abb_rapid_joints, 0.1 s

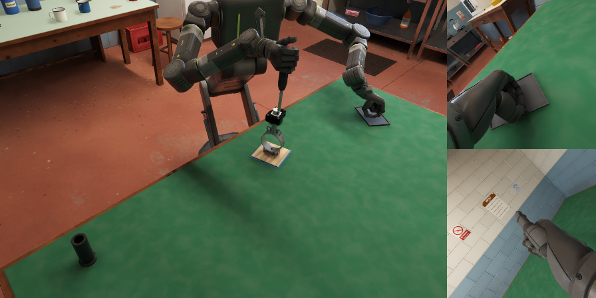R joints 67 31 -50 110 2 -53 143, 617 -45 421, 58 81 4, 81 -58 9, 0, tips 66 95 80, 22 38 67, 5 35 63, -11 34 63, -29 46 73. L joints 50 58 -63 100 27 -92 123, 493 423 5, 20 0 -98, -19 -98 -3, 0, tips 18 -41 105, 19 -54 107, 7 -44 68, -10 -41 61, -22 -40 55. Torso joints 248. Base. Camera 1429 -578 835, -73 24 -64, 31 95 0
T_ROB_R: MoveAbsJ [67.1,30.7,-49.9,110.0,2.2,-53.0,142.8], vmax, fine, tool0;
T_ROB_R: g_MoveTo 0.0;
T_ROB_R: Set_thumb [65.9,95.0,79.8];
T_ROB_R: Set_index [21.8,38.4,67.3];
T_ROB_R: Set_middle [4.8,34.8,62.9];
T_ROB_R: Set_ring [-11.2,34.0,62.9];
T_ROB_R: Set_little [-28.9,46.0,72.9];
T_ROB_L: MoveAbsJ [50.1,58.4,-63.0,100.3,27.1,-92.2,122.9], vmax, fine, tool0;
T_ROB_L: g_MoveTo 0.0;
T_ROB_L: Set_thumb [17.6,-40.7,105.3];
T_ROB_L: Set_index [18.9,-54.0,107.1];
T_ROB_L: Set_middle [6.7,-44.2,67.8];
T_ROB_L: Set_ring [-9.9,-41.5,60.8];
T_ROB_L: Set_little [-21.5,-40.5,54.7];
Set_torso [248.2];
Set_base [0.0,0.0,0.0];

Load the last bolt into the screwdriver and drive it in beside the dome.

T_ROB_R: MoveAbsJ [67.4,30.8,-50.0,110.1,2.6,-53.2,142.5], vmax, fine, tool0;
T_ROB_R: Set_thumb [64.0,95.5,79.9];
T_ROB_R: Set_index [21.9,40.7,64.0];
T_ROB_R: Set_middle [4.9,38.1,58.7];
T_ROB_R: Set_ring [-12.1,36.6,60.3];
T_ROB_R: Set_little [-28.9,46.0,71.8];
T_ROB_L: MoveAbsJ [50.5,54.3,-61.2,96.6,28.1,-100.8,129.5], vmax, fine, tool0;
T_ROB_L: Set_thumb [17.8,-41.8,104.6];
T_ROB_L: Set_index [19.0,-53.0,106.6];
T_ROB_L: Set_middle [6.6,-44.3,67.5];
T_ROB_L: Set_ring [-9.9,-41.5,60.9];
T_ROB_L: Set_little [-21.3,-40.5,54.7];
Set_base [0.1,-0.1,0.0];
